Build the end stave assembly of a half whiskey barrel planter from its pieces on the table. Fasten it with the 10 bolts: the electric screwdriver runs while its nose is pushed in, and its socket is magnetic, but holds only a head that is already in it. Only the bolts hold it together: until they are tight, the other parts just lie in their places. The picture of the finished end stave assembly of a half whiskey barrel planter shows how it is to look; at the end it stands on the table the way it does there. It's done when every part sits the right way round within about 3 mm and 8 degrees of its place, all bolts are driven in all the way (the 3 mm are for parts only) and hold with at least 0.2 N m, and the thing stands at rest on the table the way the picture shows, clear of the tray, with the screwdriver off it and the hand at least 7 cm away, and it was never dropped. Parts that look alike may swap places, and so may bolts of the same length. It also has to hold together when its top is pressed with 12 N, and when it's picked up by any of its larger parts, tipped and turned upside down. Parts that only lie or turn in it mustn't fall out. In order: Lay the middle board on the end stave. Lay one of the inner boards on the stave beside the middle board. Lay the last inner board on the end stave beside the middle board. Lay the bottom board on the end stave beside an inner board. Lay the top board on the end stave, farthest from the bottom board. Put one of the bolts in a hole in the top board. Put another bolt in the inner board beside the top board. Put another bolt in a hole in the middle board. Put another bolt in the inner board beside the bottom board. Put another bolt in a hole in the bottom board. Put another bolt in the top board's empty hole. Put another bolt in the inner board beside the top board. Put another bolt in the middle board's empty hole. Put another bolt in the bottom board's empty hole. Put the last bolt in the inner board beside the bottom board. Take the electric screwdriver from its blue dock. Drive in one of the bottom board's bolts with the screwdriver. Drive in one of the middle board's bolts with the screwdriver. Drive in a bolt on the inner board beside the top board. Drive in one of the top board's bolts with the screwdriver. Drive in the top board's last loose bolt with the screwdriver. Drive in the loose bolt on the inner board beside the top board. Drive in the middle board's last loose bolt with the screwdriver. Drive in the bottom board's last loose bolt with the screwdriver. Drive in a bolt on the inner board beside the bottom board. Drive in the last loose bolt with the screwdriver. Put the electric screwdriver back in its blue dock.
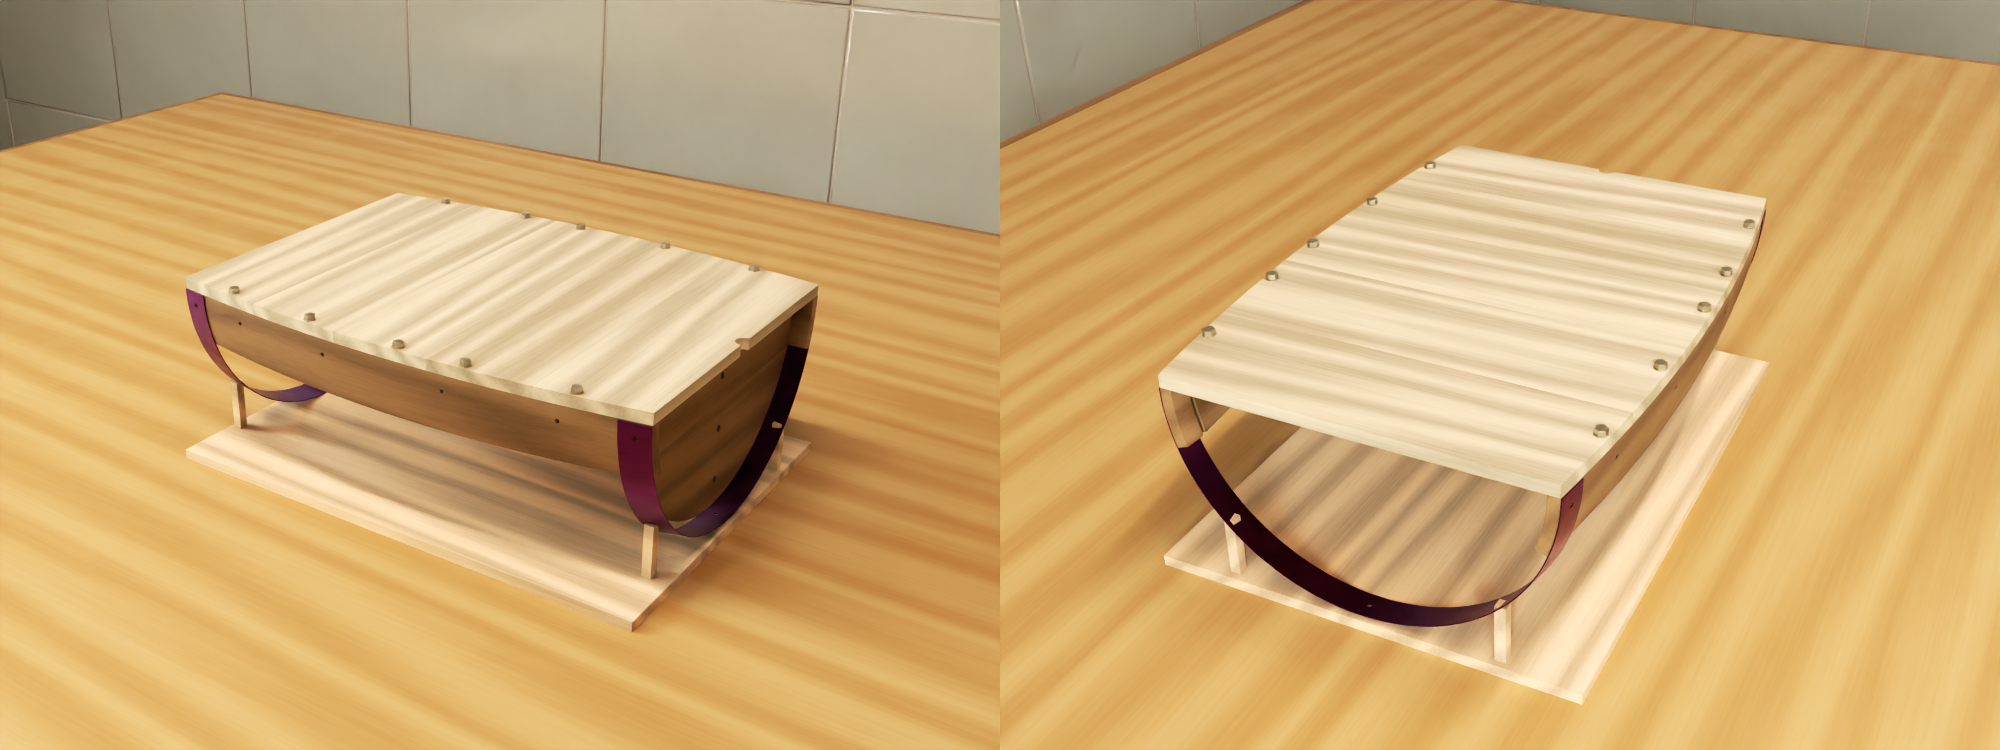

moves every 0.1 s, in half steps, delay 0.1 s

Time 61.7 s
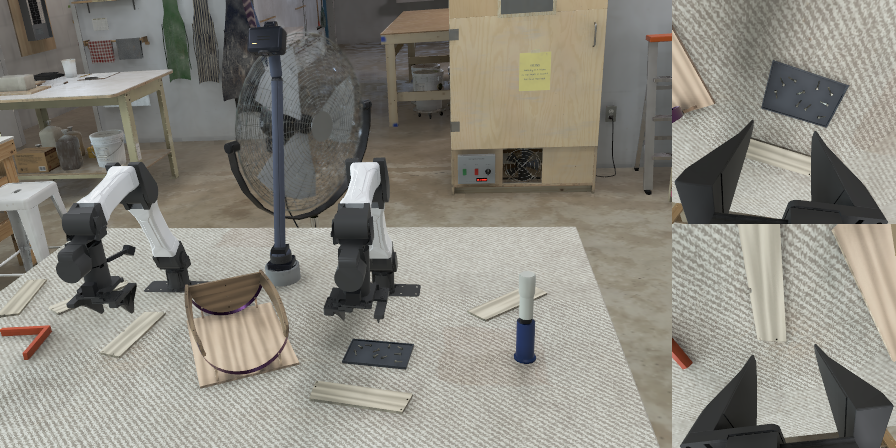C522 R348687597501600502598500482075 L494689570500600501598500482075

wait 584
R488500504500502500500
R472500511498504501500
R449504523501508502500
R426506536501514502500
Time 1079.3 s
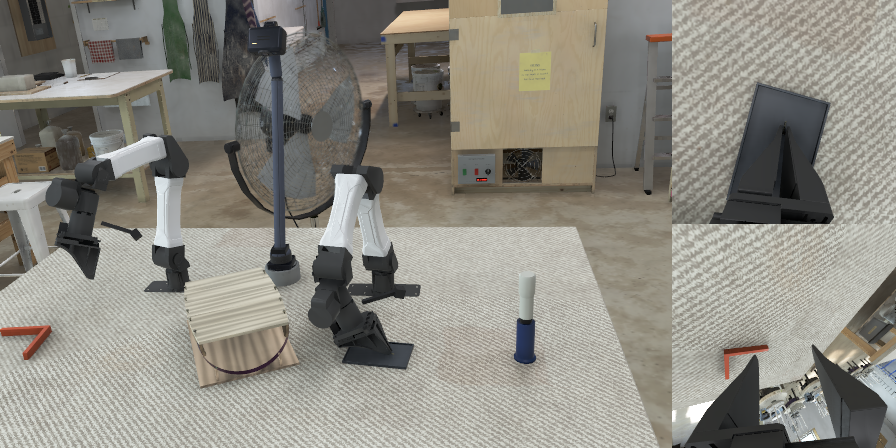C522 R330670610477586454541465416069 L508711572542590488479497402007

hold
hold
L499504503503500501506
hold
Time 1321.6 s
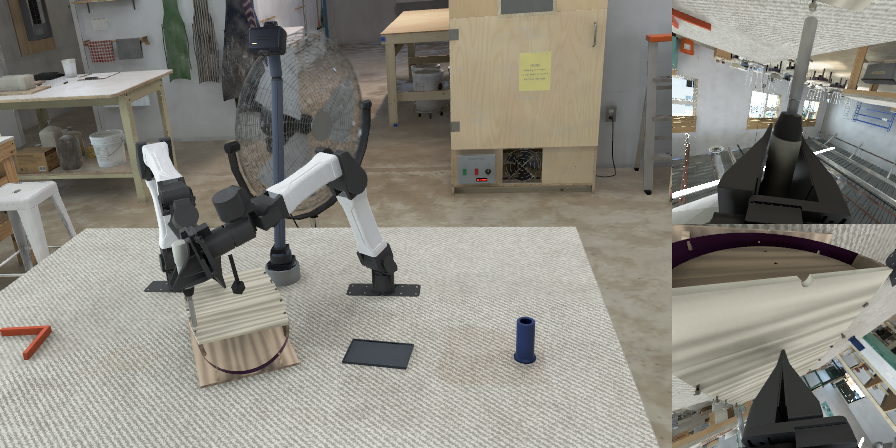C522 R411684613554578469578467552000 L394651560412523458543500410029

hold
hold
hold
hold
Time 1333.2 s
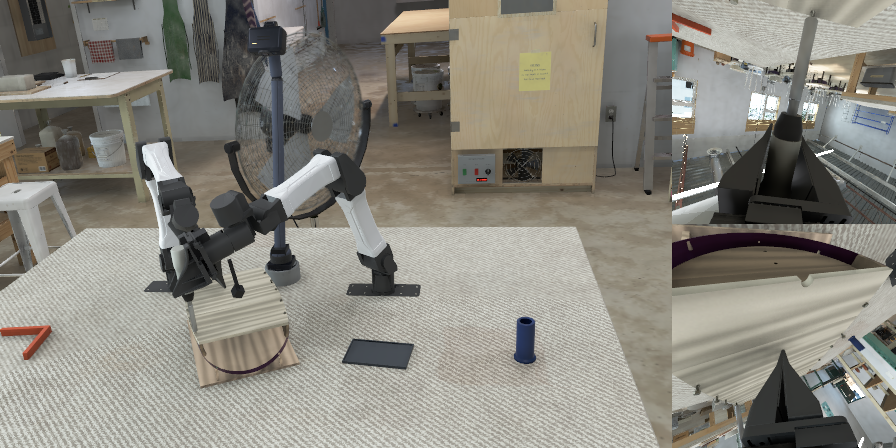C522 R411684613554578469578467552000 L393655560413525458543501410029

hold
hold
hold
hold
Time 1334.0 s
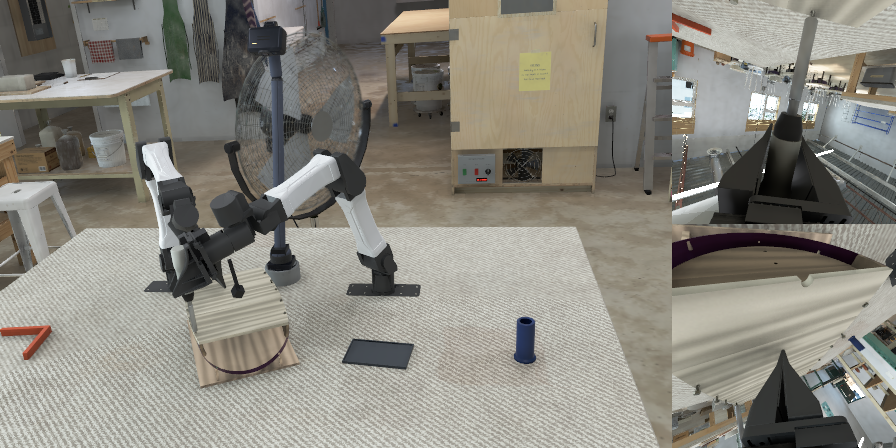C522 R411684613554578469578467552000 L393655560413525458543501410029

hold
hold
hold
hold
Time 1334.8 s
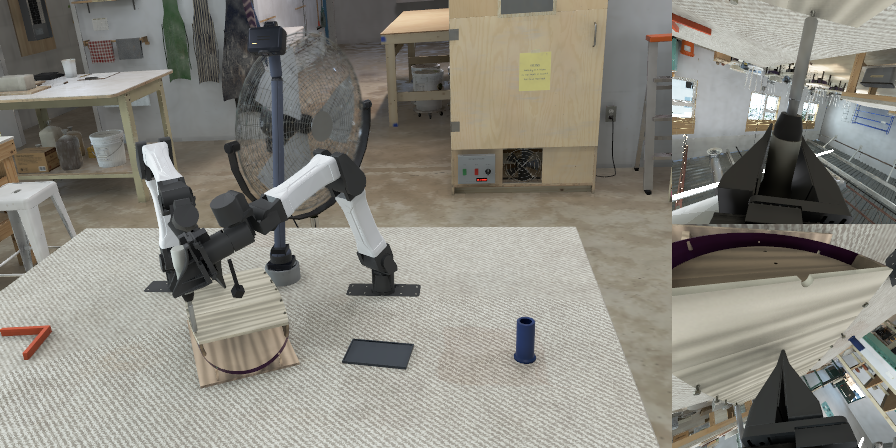C522 R411684613554578469578467552000 L393655560413525458543501410029

L505498502496502502500
L511528508503502496500
L516566512511502487500
L520604516522500477500
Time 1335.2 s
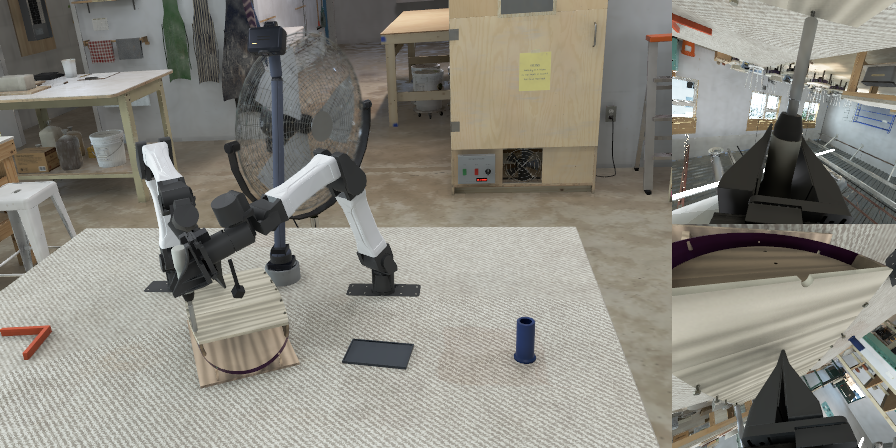C522 R411684613554578469578467552000 L394655560412524459543501410029

L528636521529498469500
L536664524535498460500
L542686527541498455500
L542696532542498452500
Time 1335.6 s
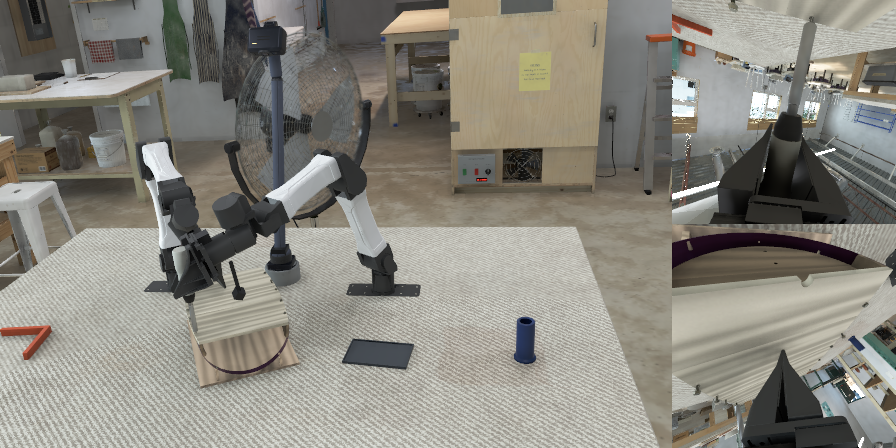C522 R411684613554578469578467552000 L394657560412525459543501410029

L542698532
hold
hold
hold
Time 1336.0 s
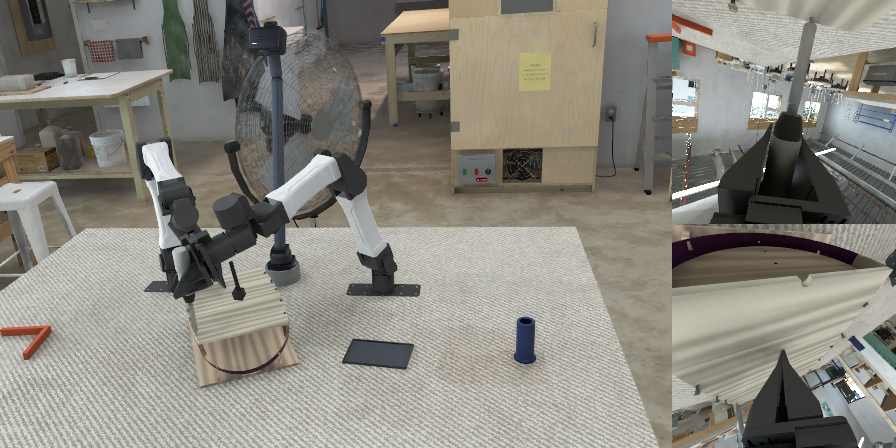C522 R411684613554578469578467552000 L394657560412525459542501409029

hold
hold
hold
hold
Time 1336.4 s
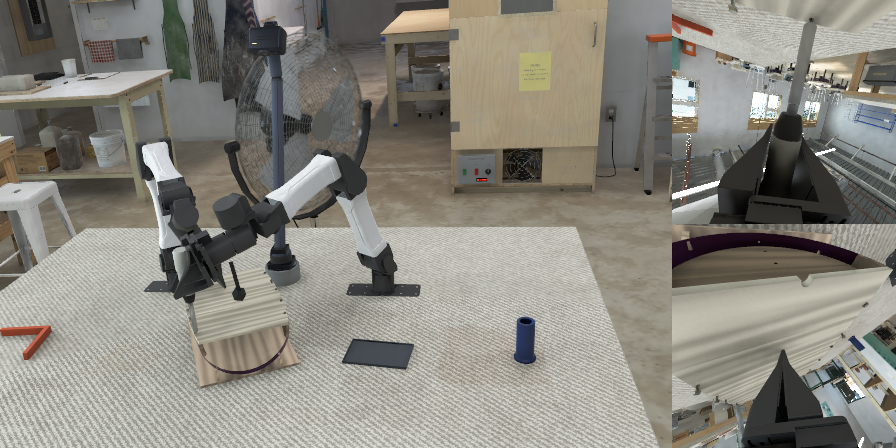C522 R411684613554578469578467552000 L394657560412525459542501409029

hold
hold
hold
hold
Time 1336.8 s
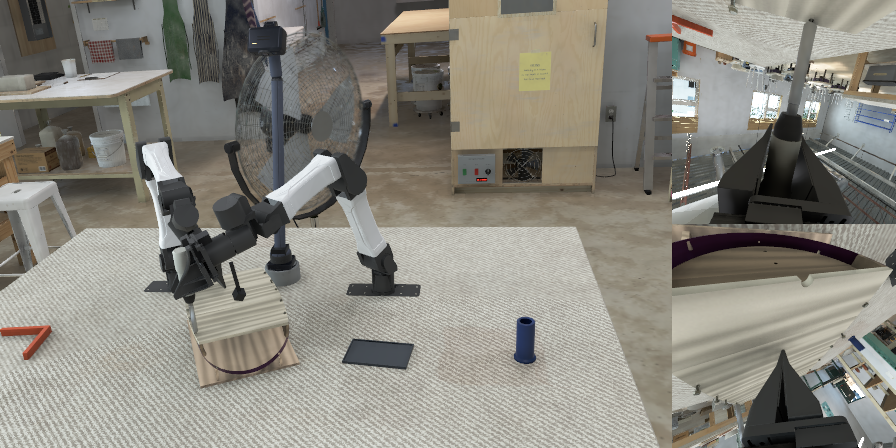C522 R411684613554578469578467552000 L394657560412525459542501409029

hold
hold
hold
hold
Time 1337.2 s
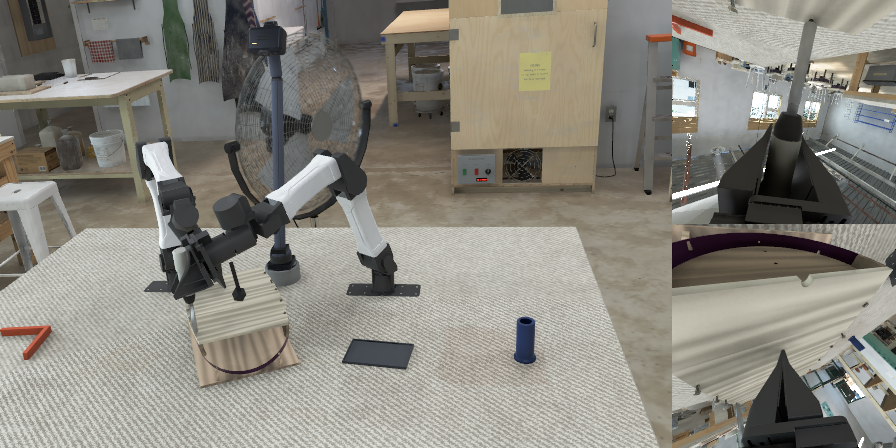C522 R411684613554578469578467552000 L394657560412525459542501409029

hold
hold
hold
hold
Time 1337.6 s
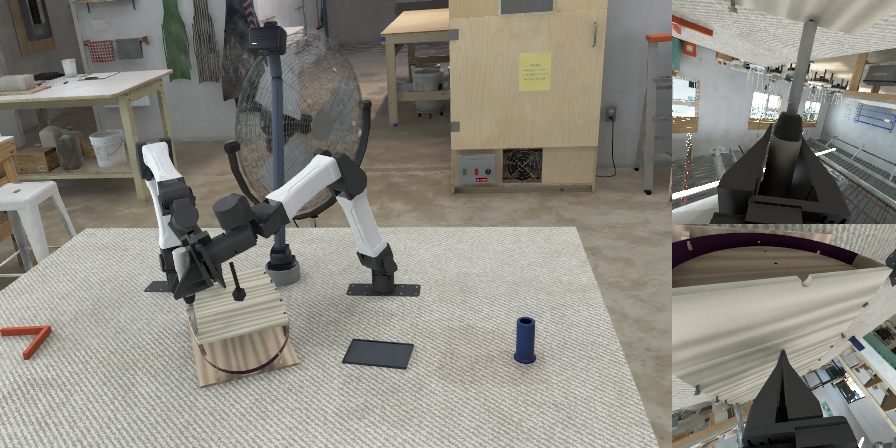C522 R411684613554578469578467552000 L394657560412525459542501409029

hold
hold
hold
hold
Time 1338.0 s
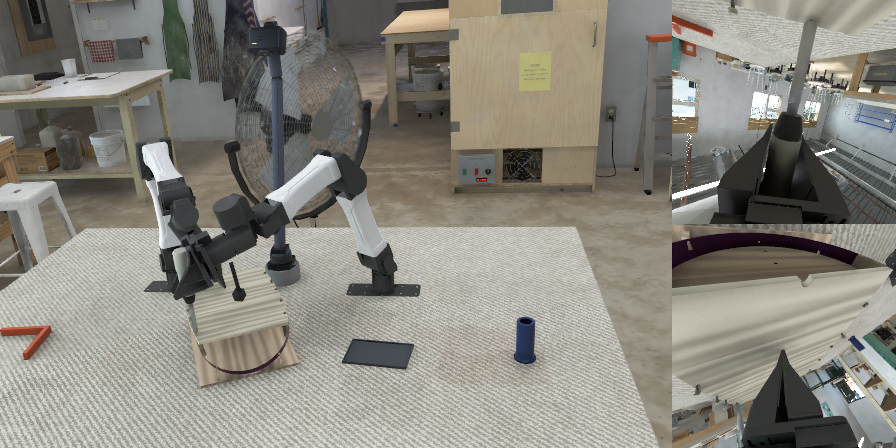C522 R411684613554578469578467552000 L394657560412525459542501409029

hold
hold
hold
hold
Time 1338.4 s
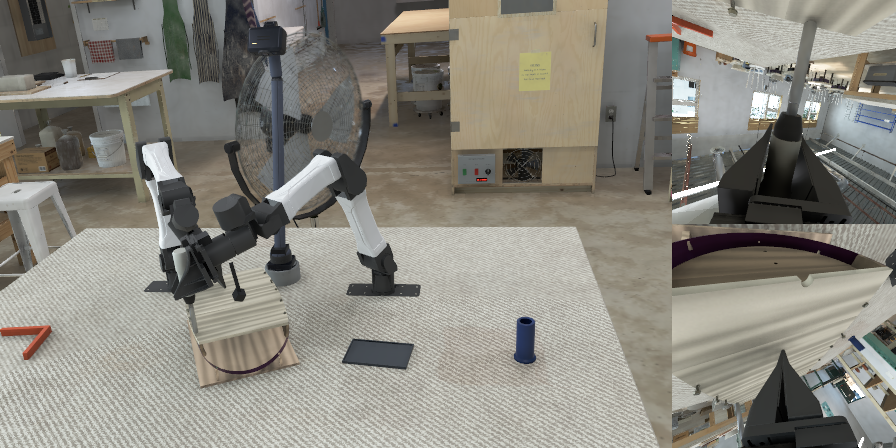C522 R411684613554578469578467552000 L394658560412525459542501409029

hold
hold
hold
hold
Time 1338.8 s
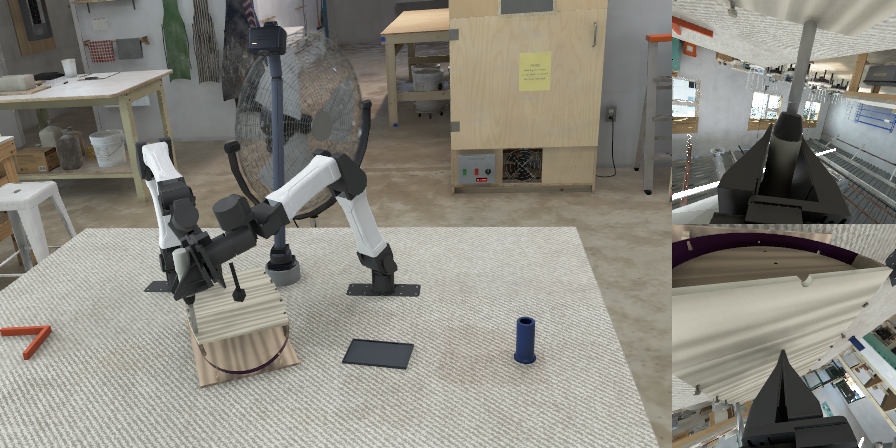C522 R411684613554578469578467552000 L394658560412525459542501409029

hold
hold
hold
hold
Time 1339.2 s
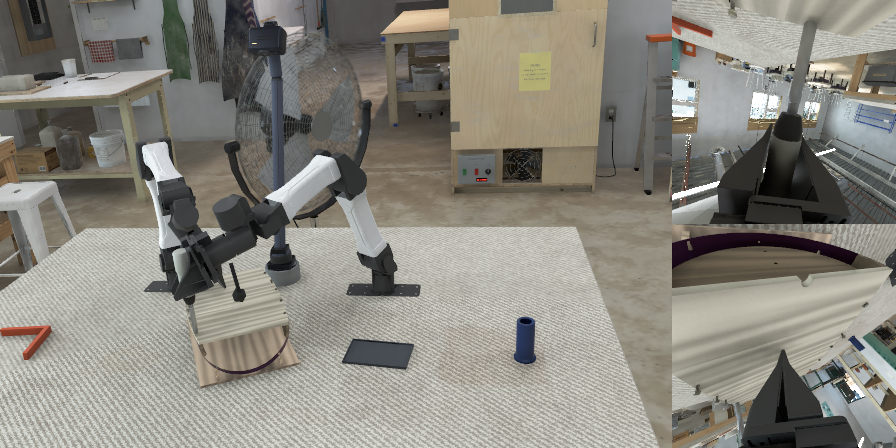C522 R411684613554578469578467552000 L394658560412525459543501410029

hold
hold
hold
hold
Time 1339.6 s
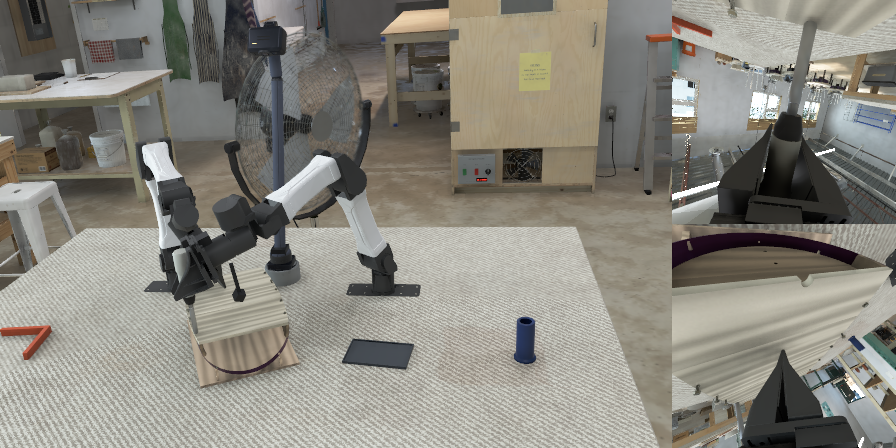C522 R411684613554578469578467552000 L394658560412525459543501410029

hold
hold
hold
hold
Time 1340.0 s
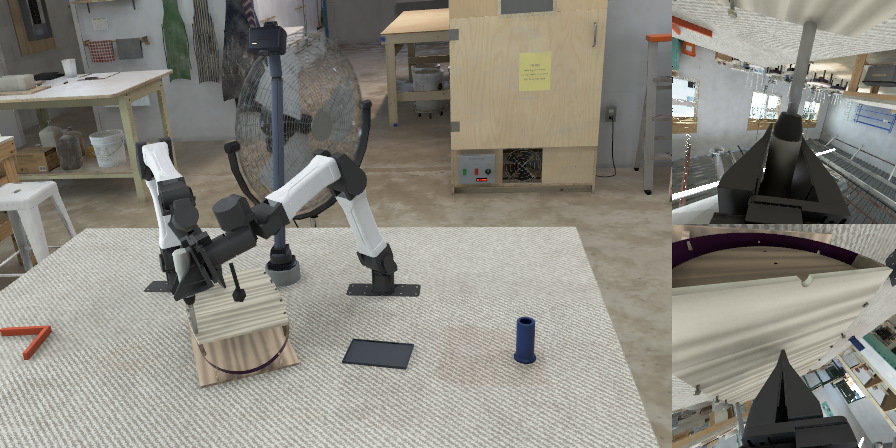C522 R411684613554578469578467552000 L394658560412525459543501410029

hold
hold
hold
hold
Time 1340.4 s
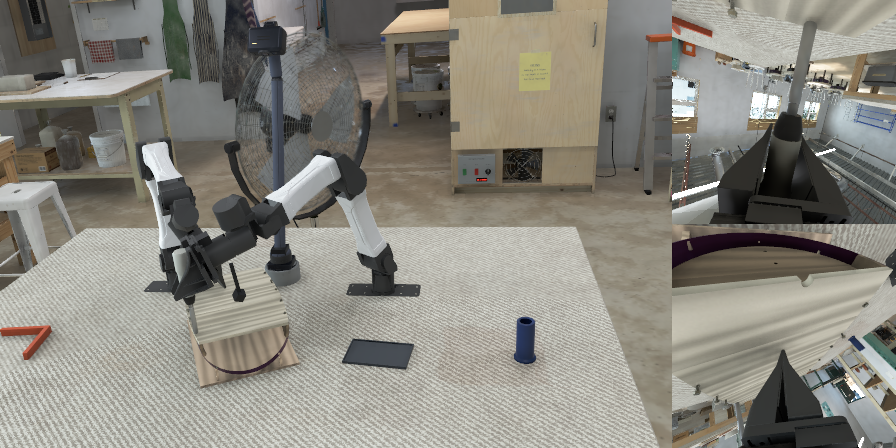C522 R411684613554578469578467552000 L394658560412525459543501410029

hold
hold
hold
hold
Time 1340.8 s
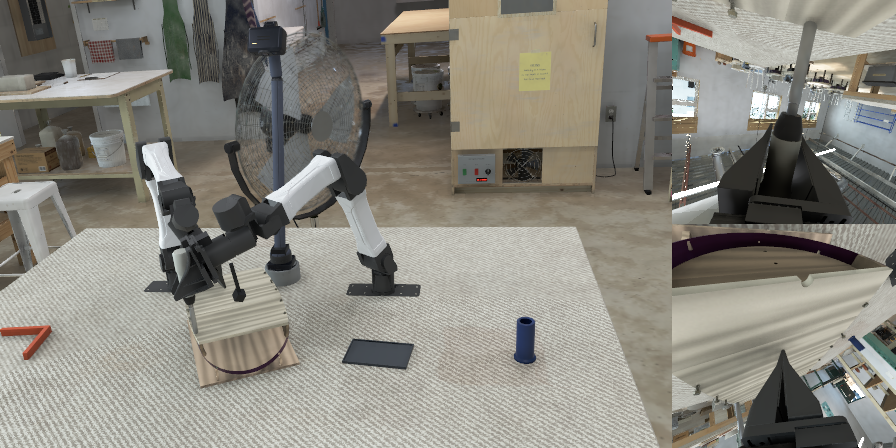C522 R411684613554578469578467552000 L394658560412525459543501410029

hold
hold
hold
hold
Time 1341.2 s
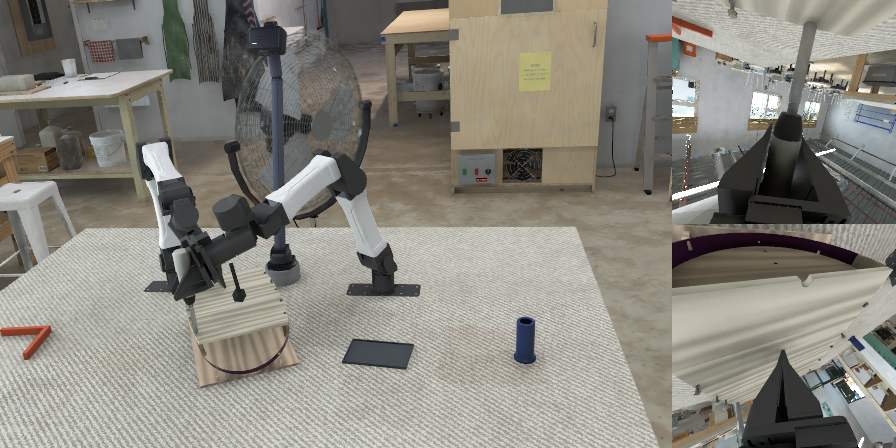C522 R411684613554578469578467552000 L394658560412525459542501409029

hold
hold
hold
hold
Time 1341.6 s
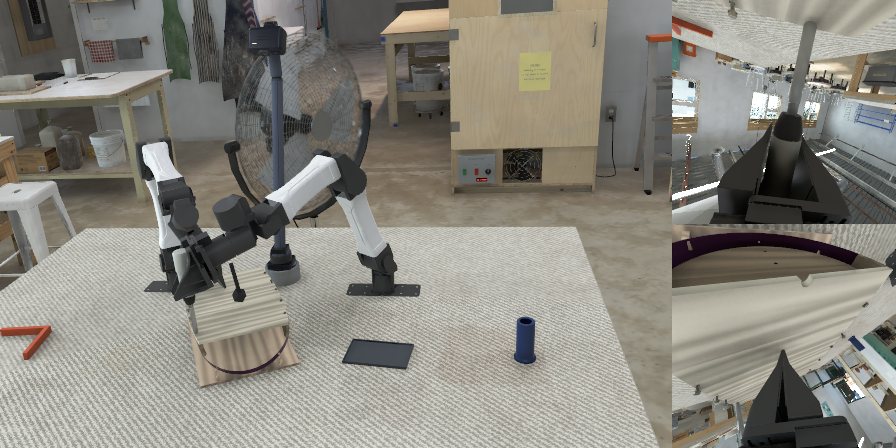C522 R411684613554578469578467552000 L394658560412525459542501409029

hold
hold
hold
hold
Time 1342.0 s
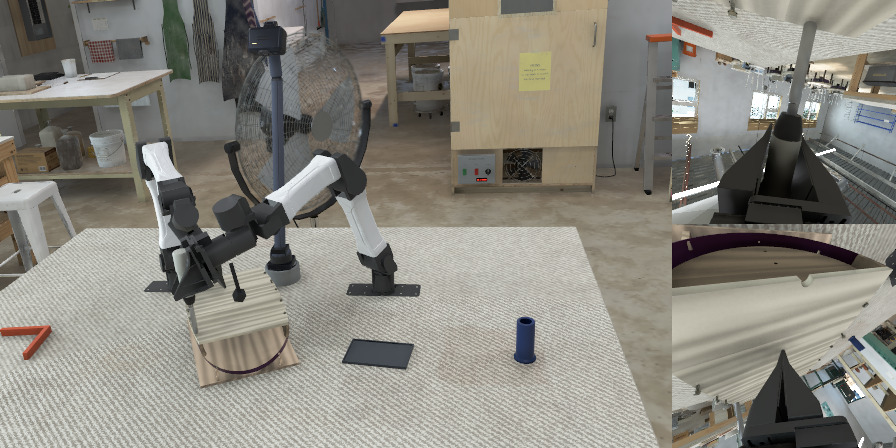C522 R411684613554578469578467552000 L394658560412525459542501409029

hold
hold
hold
hold
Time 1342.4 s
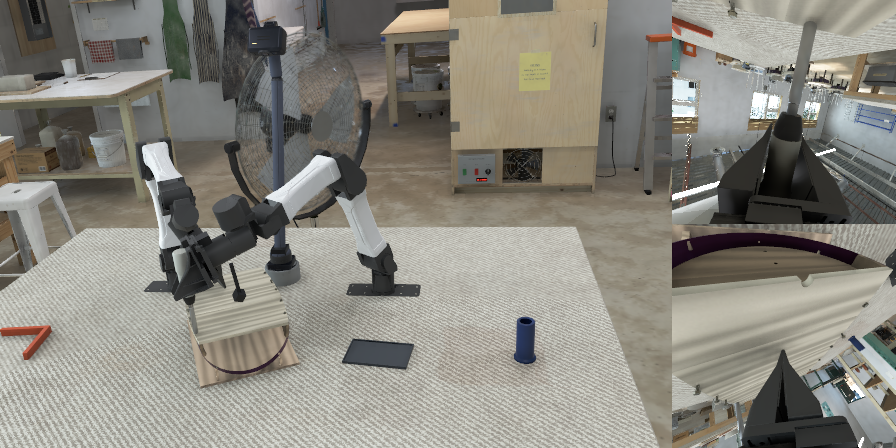C522 R411684613554578469578467552000 L394658560412525459542501409029

hold
hold
hold
hold
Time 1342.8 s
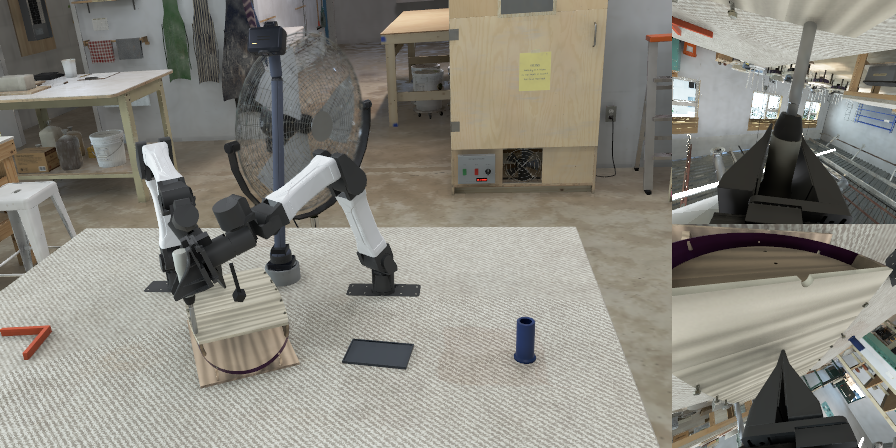C522 R411684613554578469578467552000 L394658560412525459542501409029

hold
hold
hold
hold
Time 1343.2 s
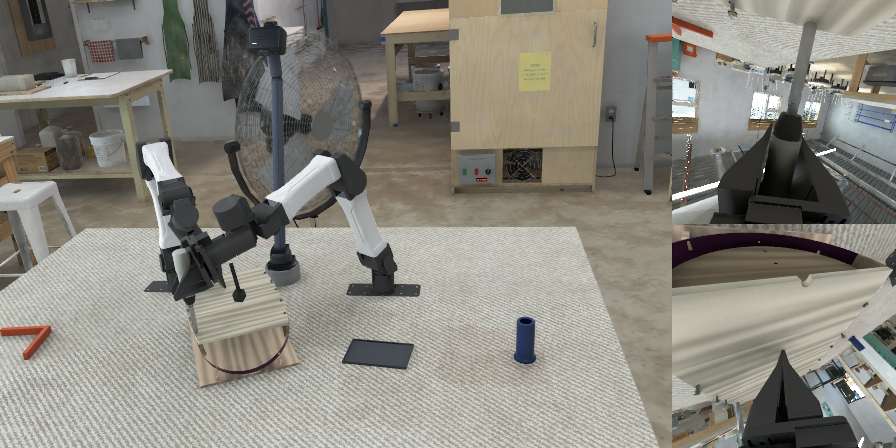C522 R411684613554578469578467552000 L394658560412525459542501409029

hold
hold
hold
hold
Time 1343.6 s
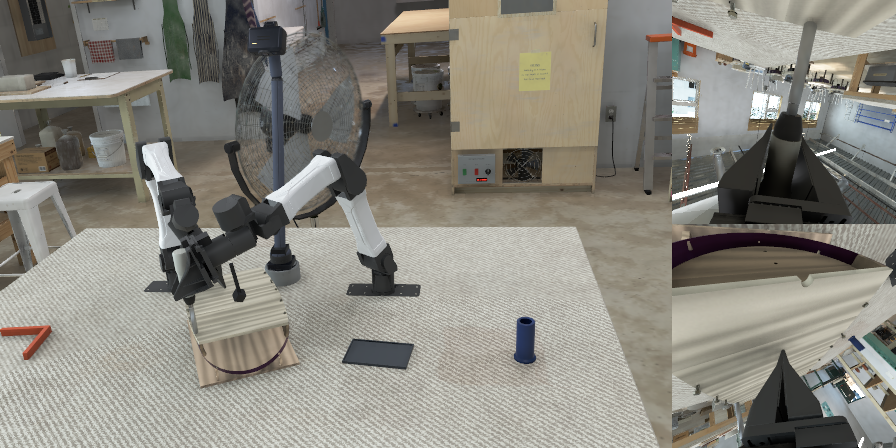C522 R411684613554578469578467552000 L394658560412525459542501409029

hold
hold
hold
hold
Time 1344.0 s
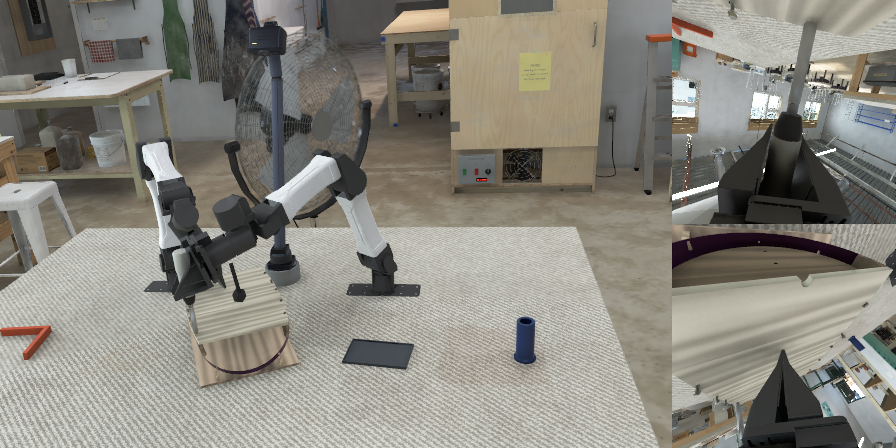C522 R411684613554578469578467552000 L394658560412525459542501409029

hold
hold
hold
hold
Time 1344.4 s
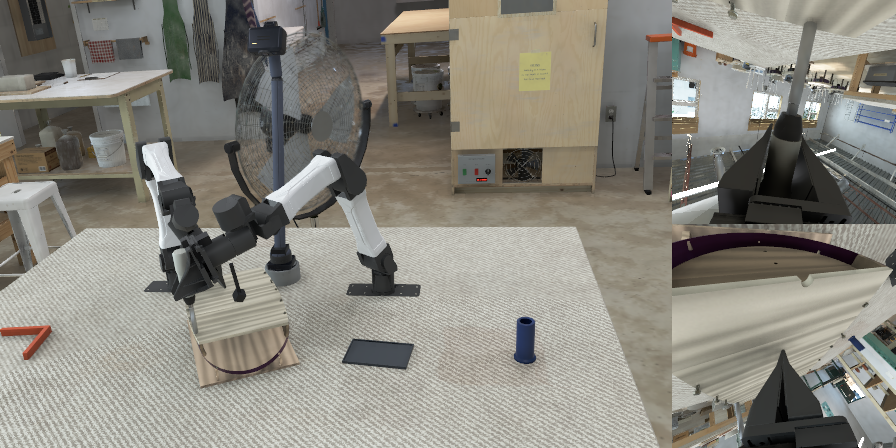C522 R411684613554578469578467552000 L394658560412525459542501409029

hold
hold
hold
hold
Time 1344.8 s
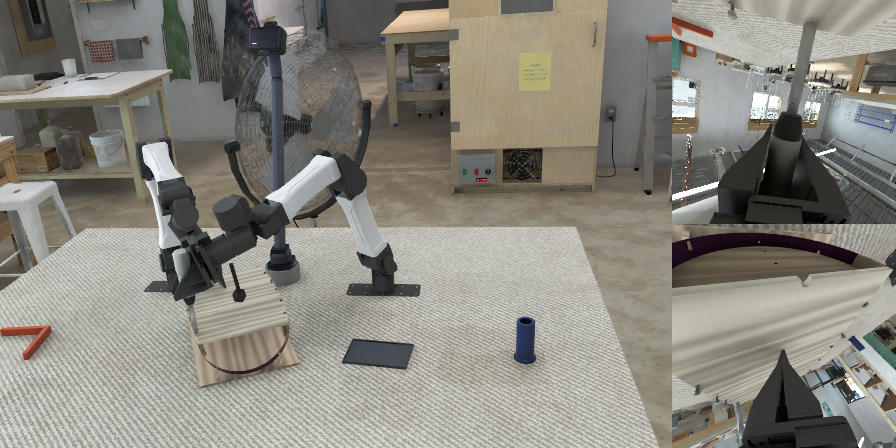C522 R411684613554578469578467552000 L394658560412525459542501409029

hold
hold
hold
hold
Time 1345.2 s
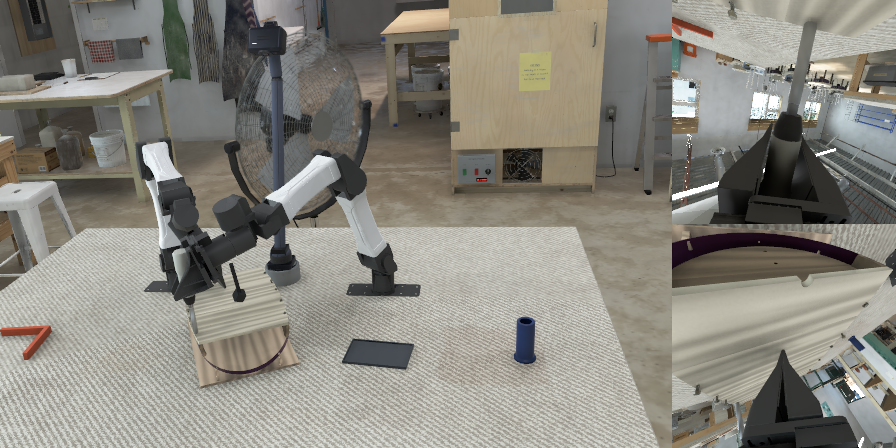C522 R411684613554578469578467552000 L394658560412525459542501409029

hold
hold
hold
hold
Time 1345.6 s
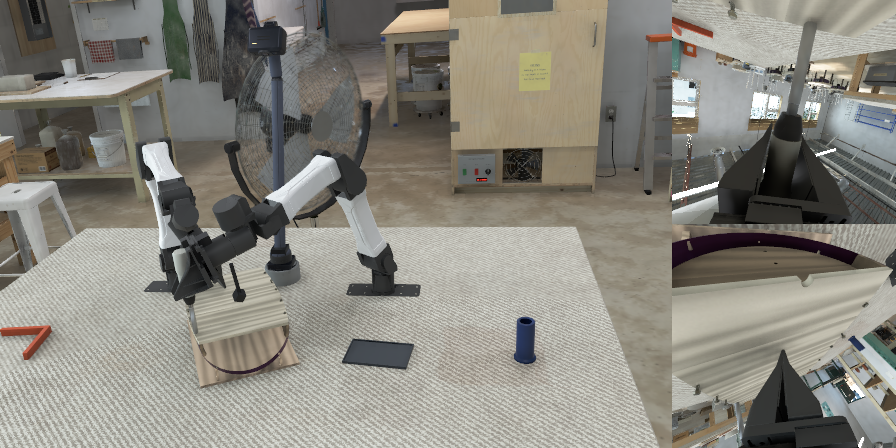C522 R411684613554578469578467552000 L394658560412525459542501409029

hold
hold
hold
hold
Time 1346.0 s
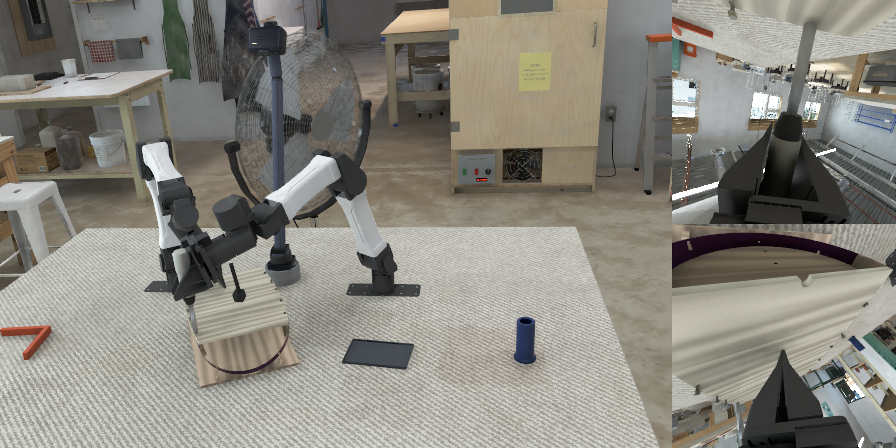C522 R411684613554578469578467552000 L394658560412525459542501409029

hold
hold
hold
hold
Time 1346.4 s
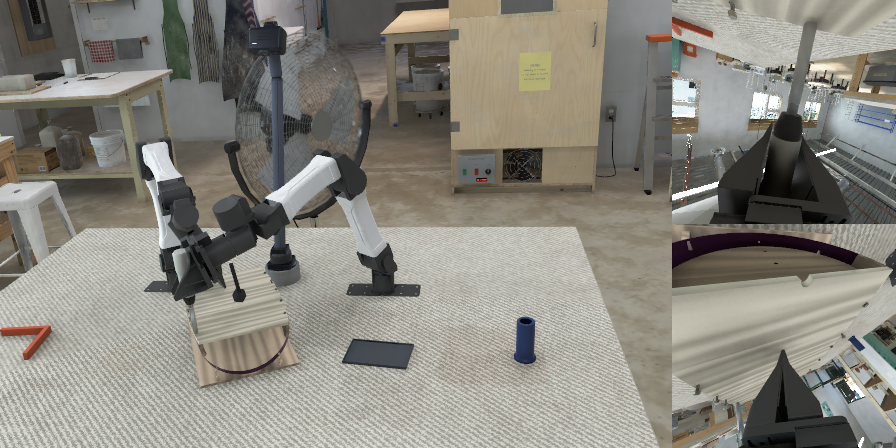C522 R411684613554578469578467552000 L394658560412525459542501409029

hold
hold
hold
hold
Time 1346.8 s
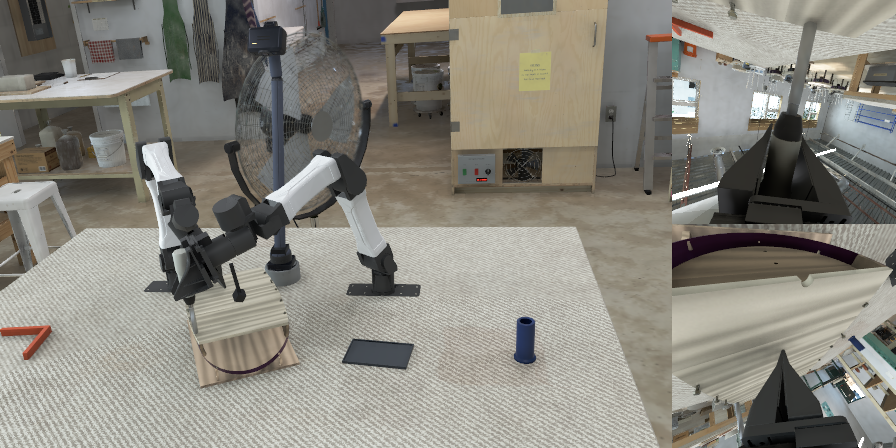C522 R411684613554578469578467552000 L394658560412525459542501409029

hold
hold
hold
hold
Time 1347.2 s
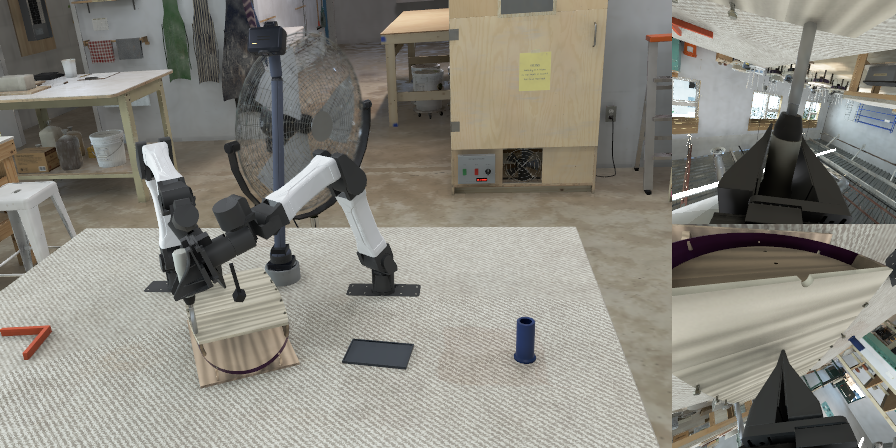C522 R411684613554578469578467552000 L394658560412525459542501409029

hold
hold
hold
hold
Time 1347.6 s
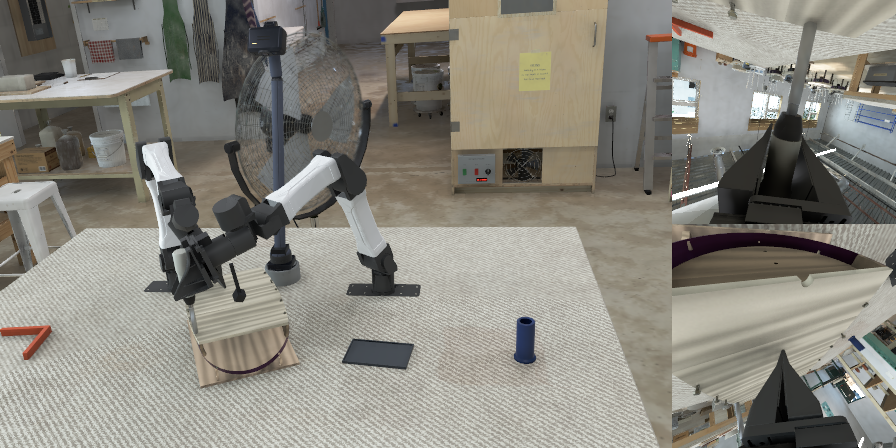C522 R411684613554578469578467552000 L394658560412525459542501409029

hold
hold
hold
hold
